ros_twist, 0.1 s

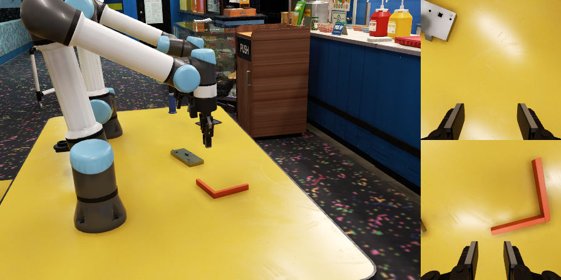R 421 -247 161, 1 0 -100, 0 -100 0, 29. L 415 222 163, -24 -9 -97, -63 77 8, 58. Camera 168 -1567 618, 19 93 -32, 98 -21 -3

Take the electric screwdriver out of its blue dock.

right_twist: {linear: {x: 0.000, y: 0.000, z: 0.000}, angular: {x: 0.00, y: 0.00, z: 0.00}}
right_gripper: {position: 0.029}
left_twist: {linear: {x: 0.000, y: 0.213, z: 0.086}, angular: {x: 0.10, y: -0.10, z: 0.35}}
left_gripper: {position: 0.058}
